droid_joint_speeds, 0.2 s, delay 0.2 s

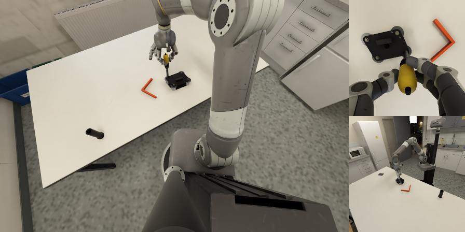R joints -10 29 22 87 -32 76 -93, 590 265 218, 1 3 -100, -26 96 2, 21, tips 0 -23 175, 30 6 176, 0 21 177, -30 94 177. Torso joints 674. Base. Head 5 68. Camera -4 161 757, 37 3 -93, 9 -100 0

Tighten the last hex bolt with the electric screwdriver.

[0.00, 0.01, 0.00, 0.00, 0.00, -0.01, 0.01, 0.96, 0.000, 0.000, 0.000, 0.000, 0.000, 0.000, 0.000, 0.000, 0.000, 0.000, 0.000, 0.000, 0.000, 0.000, 0.000, 0.00, 0.00, 0.00]
